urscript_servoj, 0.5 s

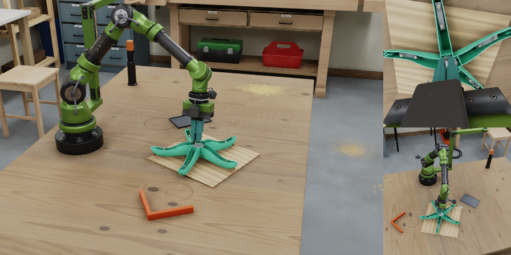R joints -26 34 -30 96 -10 65 75, 442 -8 89, -2 -16 -99, -99 12 0, 6. Camera 788 -1380 809, -23 87 -44, 97 25 -1
servoj([-0.4457, 0.5943, -0.5160, 1.6750, -0.1682, 1.1308, 1.3030])
rq_move(238)

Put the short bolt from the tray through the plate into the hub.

servoj([-0.4467, 0.6342, -0.5013, 1.6846, -0.1345, 1.0761, 1.3284])
rq_move(255)
